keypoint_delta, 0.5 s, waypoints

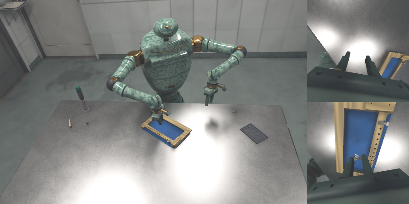R -74 1187 1133, 13 98 13, -36 17 -92, 24. L 262 1174 1264, -15 97 -21, -64 -25 -73, 46. Base. Camera 1282, -7 66 74, 99 11 0

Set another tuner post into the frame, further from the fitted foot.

R466514488469512447475498497 L539509491542507494475497527 B500500500
